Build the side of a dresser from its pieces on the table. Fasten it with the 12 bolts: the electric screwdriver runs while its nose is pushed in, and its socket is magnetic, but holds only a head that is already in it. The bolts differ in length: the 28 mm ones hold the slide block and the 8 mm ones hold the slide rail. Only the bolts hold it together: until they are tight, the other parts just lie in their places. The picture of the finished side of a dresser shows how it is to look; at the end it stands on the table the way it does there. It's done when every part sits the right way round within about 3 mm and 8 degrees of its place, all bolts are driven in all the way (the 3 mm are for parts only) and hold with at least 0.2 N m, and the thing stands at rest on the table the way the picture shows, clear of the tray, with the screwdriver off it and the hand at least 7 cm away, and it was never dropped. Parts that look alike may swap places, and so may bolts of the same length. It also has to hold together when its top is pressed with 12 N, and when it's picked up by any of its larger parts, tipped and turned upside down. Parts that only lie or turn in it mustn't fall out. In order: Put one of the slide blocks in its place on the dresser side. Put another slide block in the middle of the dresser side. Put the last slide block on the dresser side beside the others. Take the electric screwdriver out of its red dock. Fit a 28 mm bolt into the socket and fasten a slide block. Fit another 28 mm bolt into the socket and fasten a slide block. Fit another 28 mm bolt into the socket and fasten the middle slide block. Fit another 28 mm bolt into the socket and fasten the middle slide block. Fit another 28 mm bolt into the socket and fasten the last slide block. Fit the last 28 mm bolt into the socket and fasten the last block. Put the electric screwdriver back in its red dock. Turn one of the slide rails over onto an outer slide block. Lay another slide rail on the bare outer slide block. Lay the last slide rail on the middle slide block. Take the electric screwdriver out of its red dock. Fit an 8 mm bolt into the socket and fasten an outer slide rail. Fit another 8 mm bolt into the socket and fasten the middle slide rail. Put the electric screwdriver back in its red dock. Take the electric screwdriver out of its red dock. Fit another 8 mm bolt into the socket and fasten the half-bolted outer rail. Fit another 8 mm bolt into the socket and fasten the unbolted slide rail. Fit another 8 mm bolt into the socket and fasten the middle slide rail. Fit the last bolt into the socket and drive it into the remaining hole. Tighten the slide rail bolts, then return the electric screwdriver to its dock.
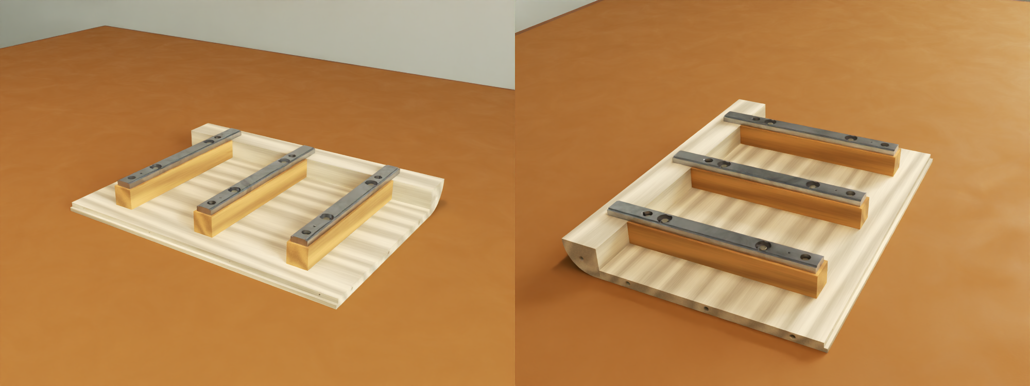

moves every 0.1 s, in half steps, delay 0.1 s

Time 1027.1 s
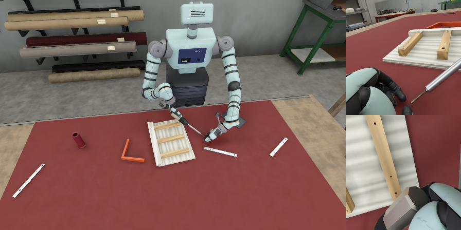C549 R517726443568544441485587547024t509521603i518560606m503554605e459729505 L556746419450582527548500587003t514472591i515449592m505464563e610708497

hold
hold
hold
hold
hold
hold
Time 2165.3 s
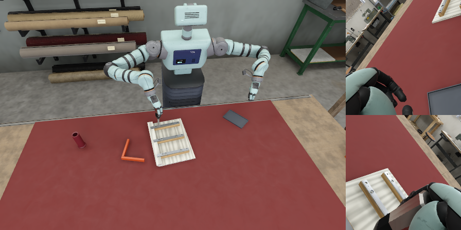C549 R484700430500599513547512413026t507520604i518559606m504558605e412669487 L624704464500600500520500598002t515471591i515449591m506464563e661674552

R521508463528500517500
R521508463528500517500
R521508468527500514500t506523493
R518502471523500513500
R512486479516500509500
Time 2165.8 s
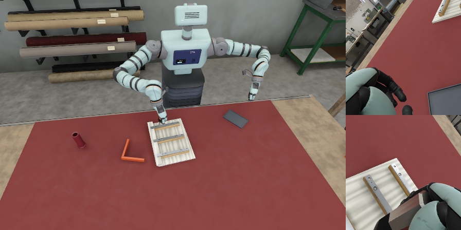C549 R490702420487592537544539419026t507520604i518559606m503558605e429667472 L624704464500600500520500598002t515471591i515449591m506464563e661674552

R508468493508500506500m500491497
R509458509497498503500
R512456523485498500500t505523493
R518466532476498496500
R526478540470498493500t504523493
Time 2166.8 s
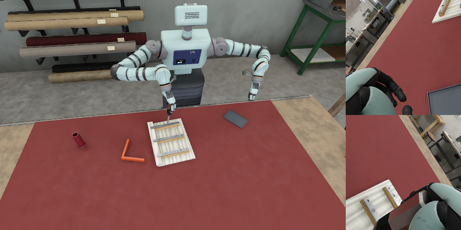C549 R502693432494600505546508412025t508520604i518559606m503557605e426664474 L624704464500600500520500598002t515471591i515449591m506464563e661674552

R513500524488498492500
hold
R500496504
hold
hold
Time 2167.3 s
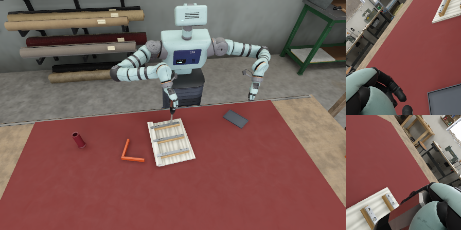C549 R505693436498600497547499412025t507520604i518559606m503557605e424667476 L624704464500600500520500598002t515471591i515449591m506464563e661674552

hold
hold
Rt503523493
hold
hold
hold
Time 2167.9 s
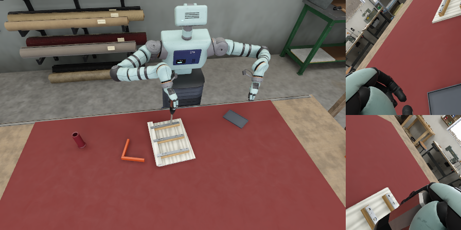C549 R505693436498600498547499412025t506520604i518559606m503557605e424667476 L624705464500600500520500598002t515471591i515449591m506464563e661674552

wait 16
Rm501492498
hold
hold
Rm501492497
hold
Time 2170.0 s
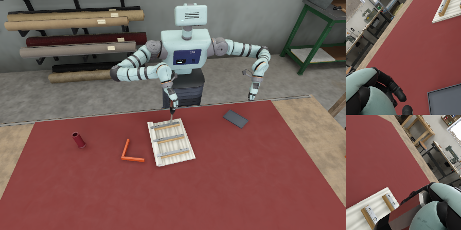C549 R505693436498600498547499412025t506520604i518559606m503557605e424667476 L624705464500600500520500598002t515471591i515449591m506464563e661674552

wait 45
Rt504522493
hold
hold
hold
hold
hold
hold
R498496504
R499498506
R503500512
R505502518
R507504519
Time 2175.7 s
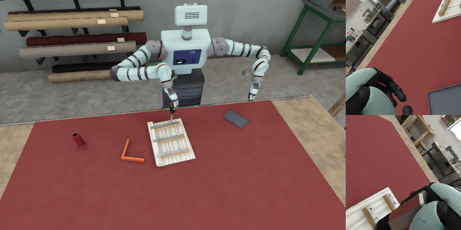C549 R505694437498600498547499412025t506520604i518558606m504557605e424667476 L624705464500600500520500598002t515471591i515449591m506464563e661674552

R507506519
R505508513
R502508510t505523493m500491496
R501504507
hold
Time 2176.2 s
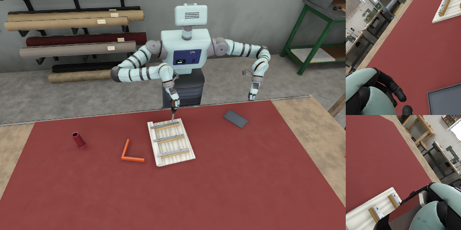C549 R507697441498600498547499412025t506520604i518558606m503557605e424668475 L624705464500600500520500598002t515471591i515449591m506464563e661674552

R499496502
Rt504523493m501492497
hold
hold
hold
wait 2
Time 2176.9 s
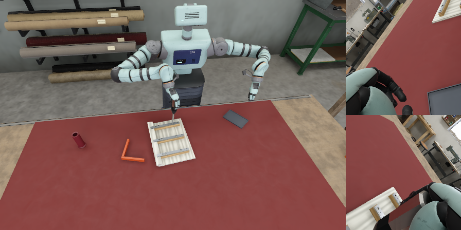C549 R507698441498600498547499412025t506520604i518558606m504557605e425669475 L624705464500600500520500598002t515471591i515449591m506464563e661674552

R498496504
R498498504
R497498501
R497498501
hold
R498498504
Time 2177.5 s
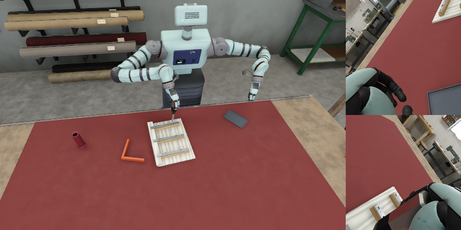C549 R507698441498600498547499412025t506520604i518558606m504557605e424669475 L624705464500600500520500598002t515471591i515449591m506464563e661674552

R499498502
R499498502
hold
R499496502
hold
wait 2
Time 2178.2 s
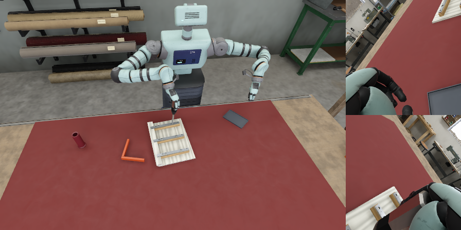C549 R507699441498600498547499412025t506520604i518558606m504557605e424670475 L624705464500600500520500598002t515471591i515449591m506464563e661674552

hold
Rt504521494i500485495
R497494503501500498500t504519495i500486496m500493497
R495494502502500496500t503518495i499487496
R493494501502500495500t503517496
R489494500505500494500i498488497m500494498
R487494499506500492500t504516496
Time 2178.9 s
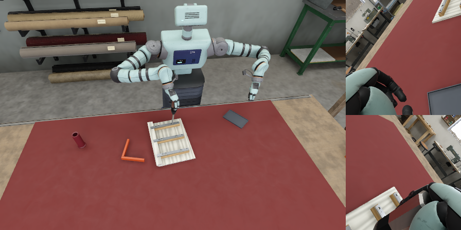C549 R507699440500600499547499412025t506520604i519558606m503557605e423670476 L624705464500600500520500598002t515471591i515449591m506464563e661674552

R489496500506500492500
R488496501505500494500
R490496502504500495500
R494498504503500497500
R497498503503500497500
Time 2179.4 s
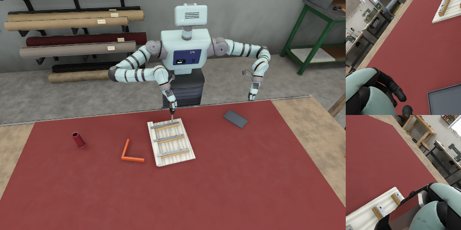C549 R504699440506600503547500412026t506520604i519559606m503558605e419670479 L624705464500600500520500598002t515471591i515449591m506464563e661674552

Rt504515497
hold
hold
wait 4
R498508504
R498526504
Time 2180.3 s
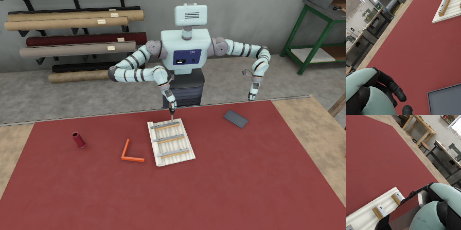C549 R504699440508600503547499412026t506520604i519559606m503558605e419671480 L624705464500600500520500598002t515471591i515449591m506464563e661674552

R498530504
R498526504t508516496m501494498
hold
hold
hold
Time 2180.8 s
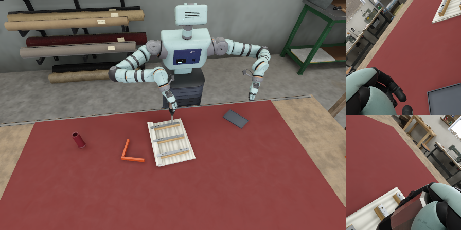C549 R504701440508600503548499412025t501521603i519557606m504559605e419673480 L624705464500600500520500598002t515471591i515449591m506464563e661675552

hold
hold
hold
hold
hold
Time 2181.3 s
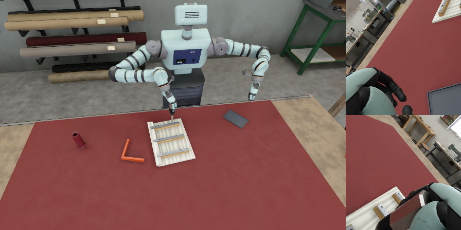C549 R504701440508600503547499412025t505520603i519558606m503558605e419672480 L624705464500600500520500598002t515471591i515449591m506464563e661675552

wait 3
Rt509517496
R497516501t510522494i498484495m500491498
R499512502t510523493
R500504500
R501494498506502501500m501491497
R504490491511502505500
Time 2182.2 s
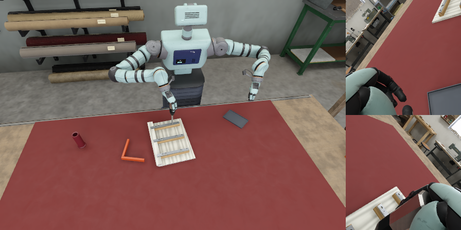C549 R504700440507600504547500412025t505520603i519558606m503558605e419672480 L624705464500600500520500598002t515471591i515449591m506464563e661675552

R509492484516500507500
R513500475522500510500t509523493
R517504466527500512500
R522506462528500515500
R522508462528500515500i498483494
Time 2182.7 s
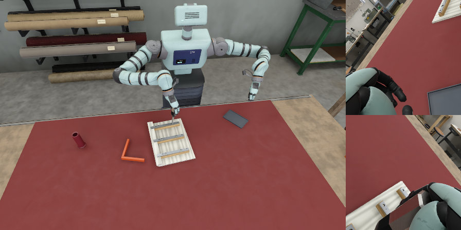C549 R508700433498598522546520413025t506521603i519558606m503558605e428669473 L624704464500600500520500598002t515471591i515449591m506464563e661674552

R521508463527500514500t508523493
R517504466525502513500
R513490475520502509500t507523493
R508474486513500506500
R497464488500500500500t505523493
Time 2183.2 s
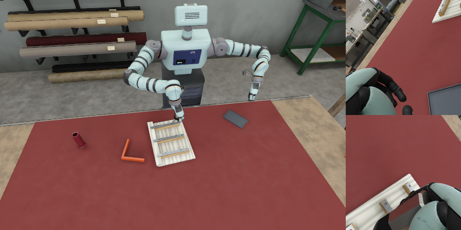C549 R512701424487589543542544421025t507520604i519559606m503557605e445665465 L624705463500600500520500598002t515471591i515449591m506464563e661674552

R483458484488500497500
R469462477481498494500
R455472469474498490500
R447484463469498486500t505523493
R441490460467500485500
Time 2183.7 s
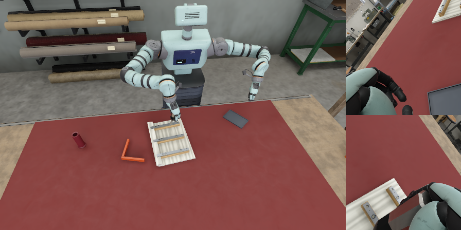C549 R505693417491596528545529415025t507520604i519559606m503557605e441662466 L624704464500600500520500598002t515471591i515449591m506464563e661674552

R440496462470500484500t504523493i498483495e451540526
R444498464472500485500
R451500472477500487500
R466498483486500492500
R482496492493500497500
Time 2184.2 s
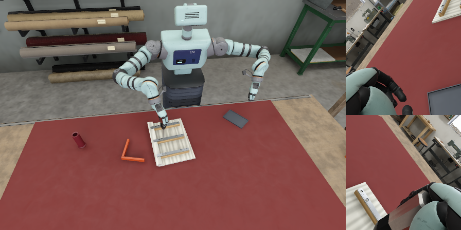C549 R491693406504600503547501412025t506520604i519558606m503557605e427671474 L624704464500600500520500598002t515471591i515449591m506464563e661674552

hold
hold
R501496503
Rt504523493
hold
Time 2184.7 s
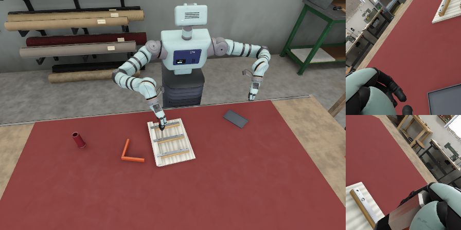C549 R490693405505600501547499412025t506520604i519558606m503557605e426672475 L624704464500600500520500598002t515471591i515449591m506464563e661674552

hold
hold
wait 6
Ri499484495
hold
hold
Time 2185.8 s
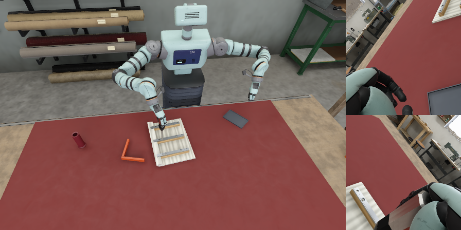C549 R490693405505600501547499412025t505521603i519558606m503557605e426672475 L624705464500600500520500598002t515471591i515449591m506464563e661674552

hold
hold
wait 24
Rt506522493
hold
hold
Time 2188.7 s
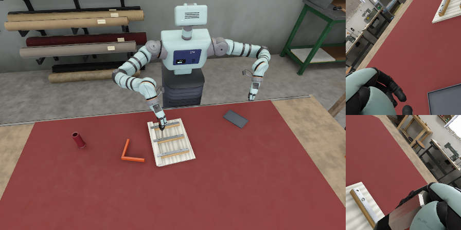C549 R490693405505600501547499412025t505521603i520558606m504557605e426672475 L624705464500600500520500598002t515471591i515449591m506464563e661674552

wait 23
Rt505523493
hold
hold
hold
hold
hold
hold
hold
hold
hold
hold
hold
hold
hold
hold
hold
hold
hold
R498496504
R497496507
R495500511
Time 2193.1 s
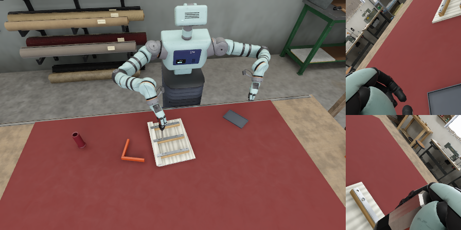C549 R490693405505600501547499412025t505521603i520558606m504557605e426672475 L624705464500600500520500598002t515471591i515449591m506464563e661674552

R493504516
R493508516
R494506513
R498504510
R500502504
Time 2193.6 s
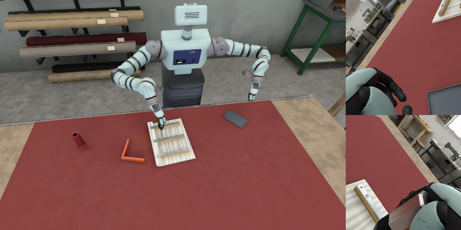C549 R489696408505600501547499412025t505521603i520558606m504557605e423673477 L624705464500600500520500598002t515471591i515449591m506464563e661674552

R501498503
hold
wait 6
R499496502
hold
R497498503
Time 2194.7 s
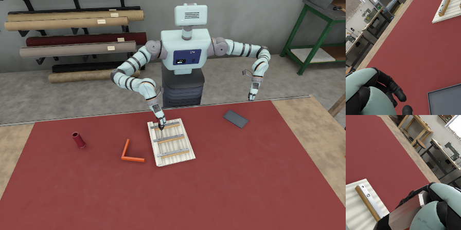C549 R489697409505600501547499412025t505521603i520558606m504557605e423673477 L624705464500600500520500598002t515471591i515449591m506464563e661674552

R497500503
hold
R498498504
R498498504
hold
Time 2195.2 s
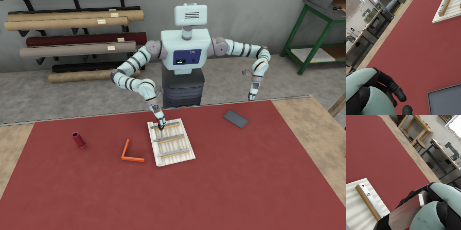C549 R489698409505600501547499412025t505521603i520558606m504557605e423674477 L624705464500600500520500598002t515471591i515449591m506464563e661674552

hold
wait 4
R499502502t505521494i498486496m500492497
R499520502t505519495i498487496m500493497
R499530502t505518495i498488496
R497524501i498488497
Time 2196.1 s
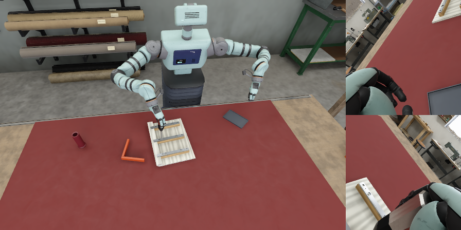C549 R489700409505600501547499412025t505521603i520558606m503557605e422675478 L624704464500600500520500598002t515471591i515449591m506464563e661674552

Rt509517496m500494498
hold
hold
hold
Rt509517497
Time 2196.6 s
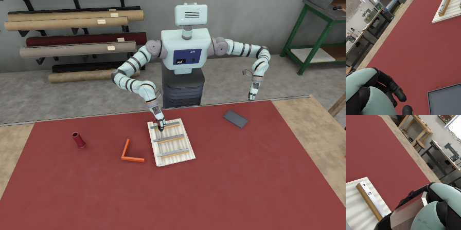C549 R489701408505600500547498412025t504520603i520557606m503557605e423676478 L624705464500600500520500598002t515471591i515449591m506464563e661675552

hold
hold
hold
Rt508517496
hold
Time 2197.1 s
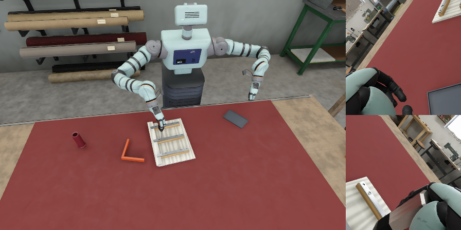C549 R489701409505600500547498412025t506520604i520558606m503557605e423676478 L624705464500600500520500598002t515471591i515449591m506464563e661675552

hold
hold
hold
hold
hold
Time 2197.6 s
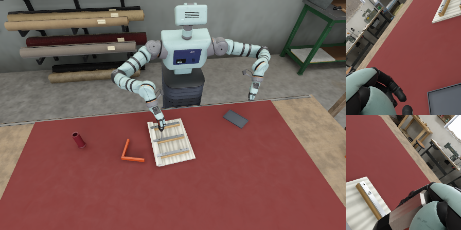C549 R489701409505600500547498412025t506520604i520558606m503557605e423676478 L624705464500600500520500598002t515471591i515449591m506464563e661675552

hold
R499516502t508520495i498486496m501494498
R499512502t508523494i498484495m501493498
R500508500t508524493
R501500498504500500500
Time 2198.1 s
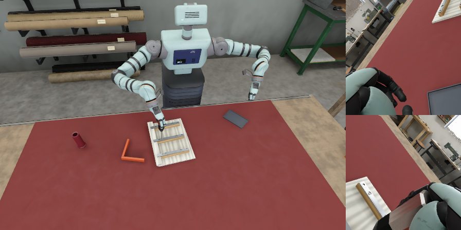C549 R489701409505600500547498412025t506520604i520558606m503557605e423676478 L624705464500600500520500598002t515471591i515449591m506464563e661675552

R504496495507500503500
R508496486513500506500m500492497
R513500477518500508500
R518504469523500513500
R523506464525500513500
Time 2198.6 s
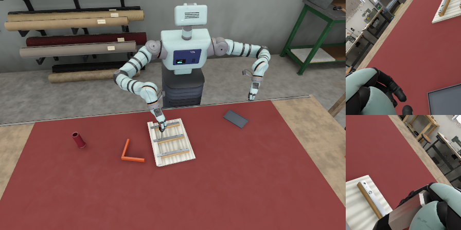C549 R491700405501600510547508412025t507520604i520558606m503557605e429673473 L624704464500600500520500598002t515471591i515449591m506464563e661674552

R524508462527500514500
R521510463527500514500
R519508467525500513500
R517502472520500514500
R513486482513500510500
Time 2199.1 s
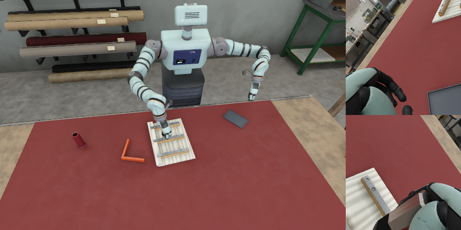C549 R496702395488593534544536418025t507520604i520558606m503556605e454666462 L624705464500600500520500598002t515471591i515449591m506464563e661674552

R507470490505500504500
R501458494496500498500t505523492
R497456492487500494500i497483494
R495466487478500490500t504523493
R497478483473500486500
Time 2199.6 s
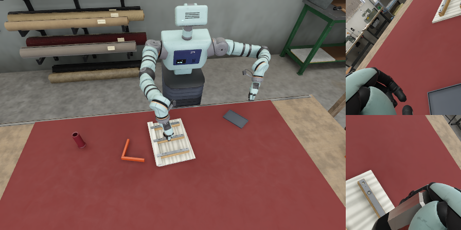C549 R498695390486592537544539419025t509520604i519559606m503556605e467658461 L624704464500600500520500598002t515471591i515449591m506464563e661674552

R496486480471500482500i499482494
R494490480471498482500t504523493
R493494481472498485500
R494496484473500486500t503523493
R496496489481500489500
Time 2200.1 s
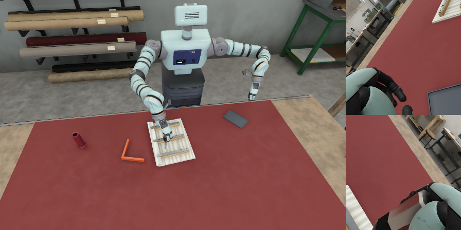C549 R497693383499599511548510413025t508520604i519559606m503556605e453664462 L624704464500600500520500598002t515471591i515449591m506464563e661674552

R498496495488500492500
R500496500494500495500i498483495
hold
hold
hold
